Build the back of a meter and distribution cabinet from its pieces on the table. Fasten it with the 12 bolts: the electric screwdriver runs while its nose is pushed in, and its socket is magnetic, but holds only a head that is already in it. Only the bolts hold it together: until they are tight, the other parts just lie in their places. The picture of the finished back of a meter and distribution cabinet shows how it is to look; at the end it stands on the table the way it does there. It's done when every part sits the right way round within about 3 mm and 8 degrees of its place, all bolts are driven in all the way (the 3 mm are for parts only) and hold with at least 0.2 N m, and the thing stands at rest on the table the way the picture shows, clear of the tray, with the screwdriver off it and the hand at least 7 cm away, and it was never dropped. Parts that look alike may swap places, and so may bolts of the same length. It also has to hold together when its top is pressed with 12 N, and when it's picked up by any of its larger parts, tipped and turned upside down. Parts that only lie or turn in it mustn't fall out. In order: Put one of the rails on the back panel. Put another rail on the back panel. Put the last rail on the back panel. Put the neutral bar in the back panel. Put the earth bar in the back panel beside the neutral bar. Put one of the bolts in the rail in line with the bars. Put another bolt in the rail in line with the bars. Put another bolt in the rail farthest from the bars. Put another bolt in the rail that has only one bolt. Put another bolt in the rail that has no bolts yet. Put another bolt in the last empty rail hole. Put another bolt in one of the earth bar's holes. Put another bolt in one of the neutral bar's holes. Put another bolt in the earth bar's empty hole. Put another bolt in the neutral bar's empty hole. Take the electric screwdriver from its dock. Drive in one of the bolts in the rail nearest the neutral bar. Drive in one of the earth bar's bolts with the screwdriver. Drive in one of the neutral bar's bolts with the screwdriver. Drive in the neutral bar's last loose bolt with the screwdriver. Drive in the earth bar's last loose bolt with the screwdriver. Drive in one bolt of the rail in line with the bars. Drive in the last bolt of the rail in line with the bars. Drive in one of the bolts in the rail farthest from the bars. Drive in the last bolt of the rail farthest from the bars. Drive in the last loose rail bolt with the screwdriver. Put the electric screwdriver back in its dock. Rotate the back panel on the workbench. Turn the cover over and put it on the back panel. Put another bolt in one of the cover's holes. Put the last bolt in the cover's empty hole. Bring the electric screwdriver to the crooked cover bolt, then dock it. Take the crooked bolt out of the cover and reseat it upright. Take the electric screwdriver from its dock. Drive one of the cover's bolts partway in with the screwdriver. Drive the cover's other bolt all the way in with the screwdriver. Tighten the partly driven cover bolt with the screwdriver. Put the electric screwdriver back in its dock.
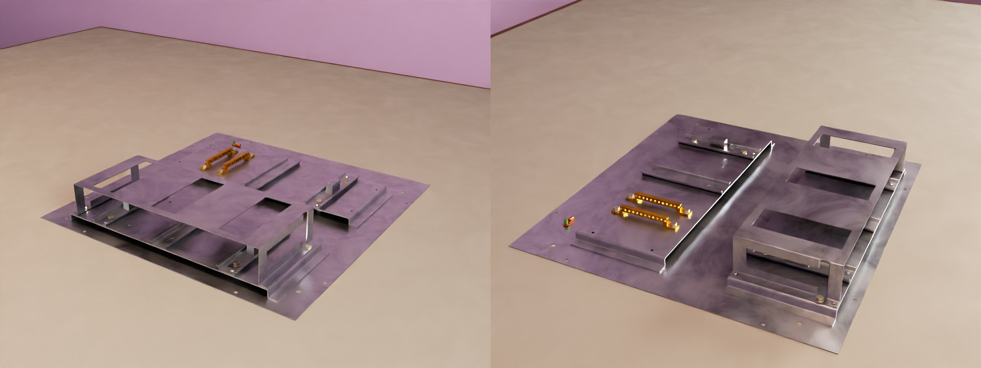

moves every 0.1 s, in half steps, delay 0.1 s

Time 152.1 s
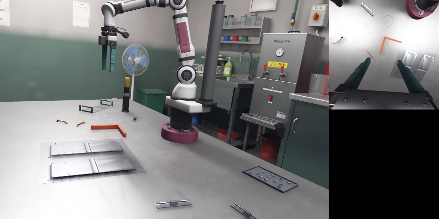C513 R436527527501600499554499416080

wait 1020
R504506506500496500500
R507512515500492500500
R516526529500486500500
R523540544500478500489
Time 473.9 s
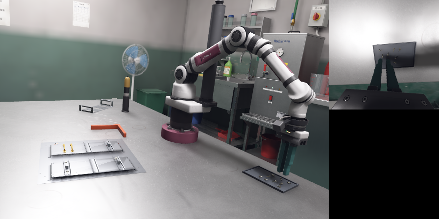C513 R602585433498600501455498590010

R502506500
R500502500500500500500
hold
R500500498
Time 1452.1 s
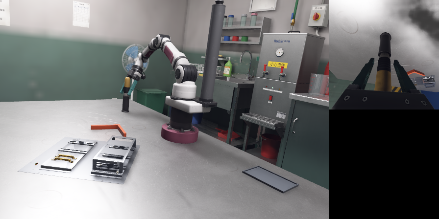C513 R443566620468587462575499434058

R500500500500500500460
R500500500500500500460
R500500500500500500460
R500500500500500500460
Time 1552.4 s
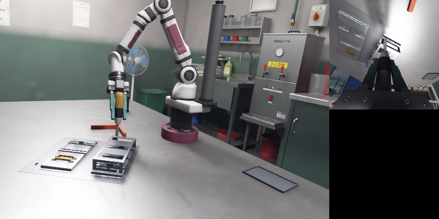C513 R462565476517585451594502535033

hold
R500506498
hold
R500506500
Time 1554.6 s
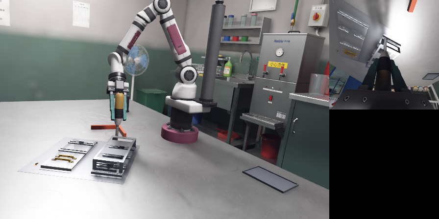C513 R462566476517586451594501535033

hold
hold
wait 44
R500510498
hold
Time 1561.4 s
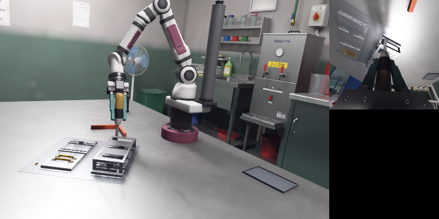C513 R462566476517585451594501535033

R500496500
R500490500
R500486500
R500480500
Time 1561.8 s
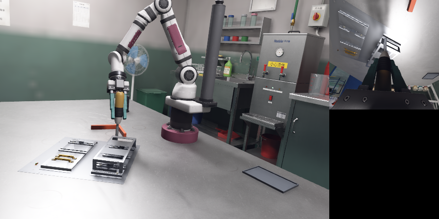C513 R462564476517585451594502535033

R500480500
R498484502
R498490502
R500494500
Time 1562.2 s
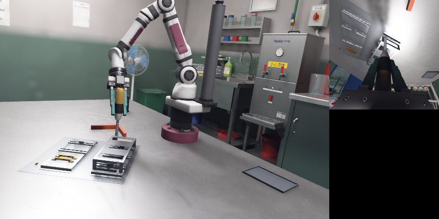C513 R462561477517586451594502535033

hold
hold
R500498500
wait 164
R500494500
R500488502
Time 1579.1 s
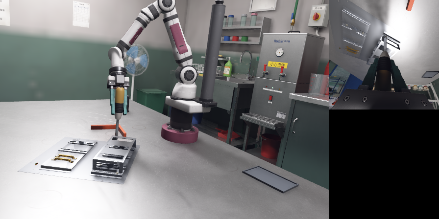C513 R462560476517585451594502535033

R500480504
R500470506500502500500
R499466518500504500500
R495468536500506500500
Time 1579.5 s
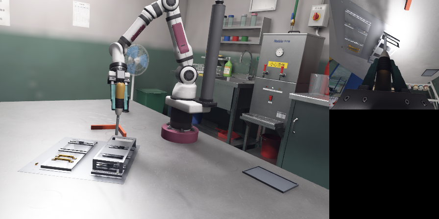C513 R462555478516586451594502534033

R496474560500512498500
R496478582502516498500
R493480592502518498500
R491482596502520498500
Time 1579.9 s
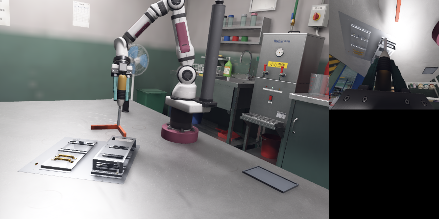C513 R460549492511585449597502525033

R489484597504520498500
R491486600504520498500
R491488598502520498500
R491490598502520498500
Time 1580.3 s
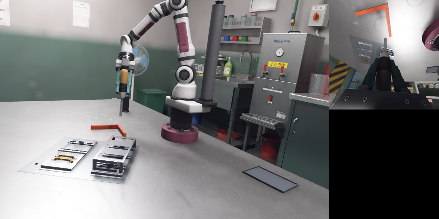C513 R458546513504585448600501509033

R491490600504520498500
R490490602504520498500
R489488599502520498500
R485486597502520498500
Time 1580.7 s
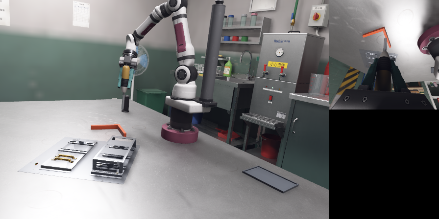C513 R455543535496586448600500494033

R485486597504520498500
R485488599502520498500
R487490599502520500500
R487492599502522500500
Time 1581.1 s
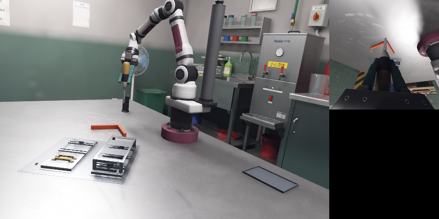C513 R452540556490586450598499479033

R488492603502522500500
R488492605502522500500
R490490606502522498500
R490490604502520498500
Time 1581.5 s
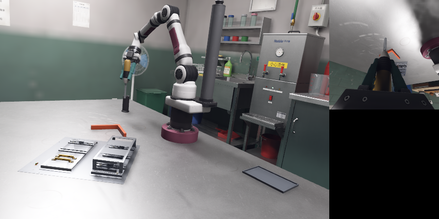C513 R449538578482586452593499464033

R488492601504520500500
R487494599504522500500
R486498601502522500500
R484500601502522500500
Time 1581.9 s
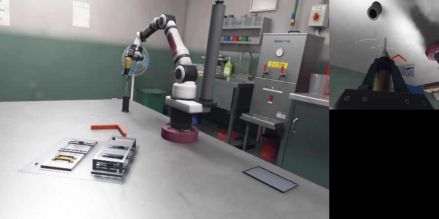C513 R446536600477587456586498450033

R487504589502520502500
R491508574502516502500
R494512548502510500500
R498516526502506500500
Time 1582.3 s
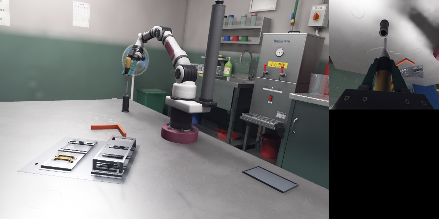C513 R444537617472587460580498439033

R499512512
R500508506
hold
hold
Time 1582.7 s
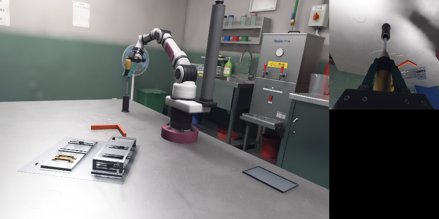C513 R444540620471587461578499438033

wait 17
R500502500
R500506500
R500512500
R500518500
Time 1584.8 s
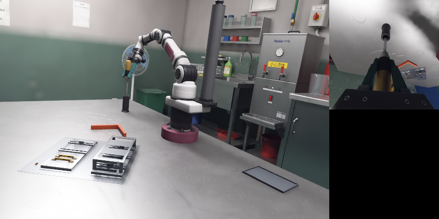C513 R444541620471587461579499438033

R500526500
R502534500500500502500
R502540500
R500544500500500500500
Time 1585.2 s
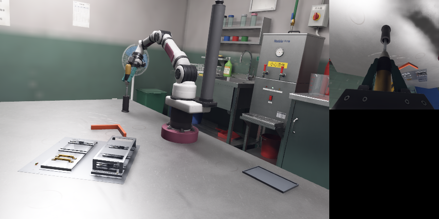C513 R444548620470587461579499438033

R500548500
R500548500
R500544500
R500536502
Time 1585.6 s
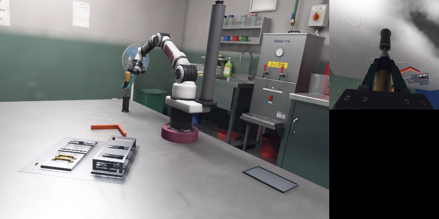C513 R444559620470587460579499438033

R502528500
R502522500
R500514502
R500508502
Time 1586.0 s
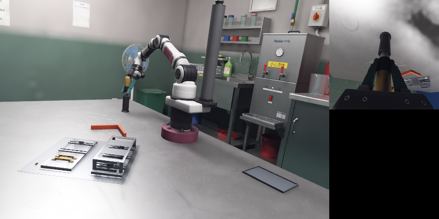C513 R444565620470587461579499438033

R500504500
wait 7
R502502500500500500525
hold
hold
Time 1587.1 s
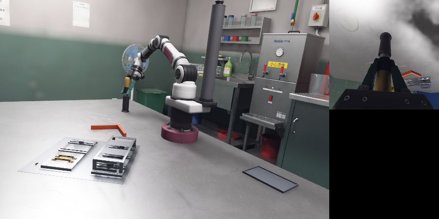C513 R444566620470587461579499438033

hold
hold
hold
hold
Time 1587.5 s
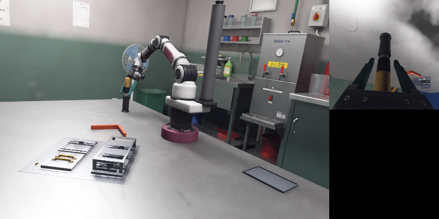C513 R444566620470587461579499438058

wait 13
R500496502
R502492504
R507482509
R511470513
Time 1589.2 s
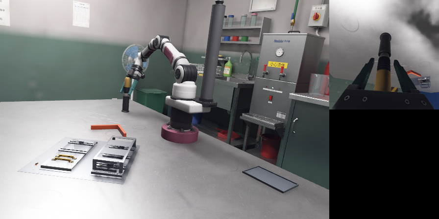C513 R444565620470587461579499438058

R515460517
R516454521
R516450521
R515448519
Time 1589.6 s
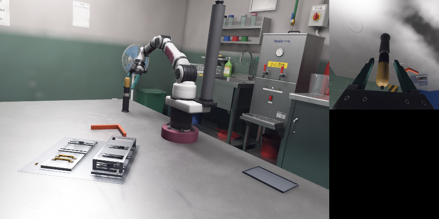C513 R447557624470587461578499438058

R513450515
R507454511
R504464506
R502478502
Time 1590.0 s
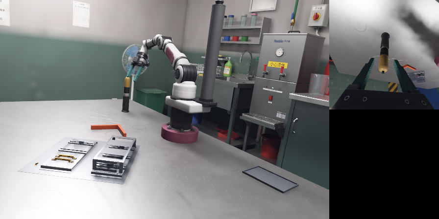C513 R450545628470587461578499438058

R500488498
R500494498
hold
hold
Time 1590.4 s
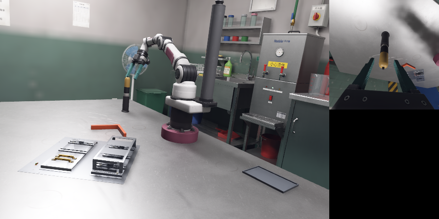C513 R450543627470587461578499438058

hold
hold
hold
hold
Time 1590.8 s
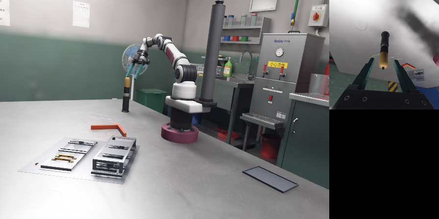C513 R450543627470587461579499438058

hold
hold
hold
hold
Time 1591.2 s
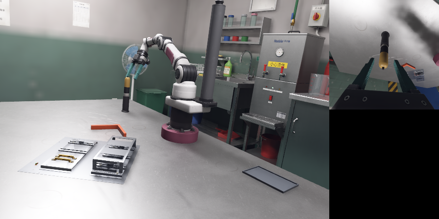C513 R450543627470587461579499438058

done
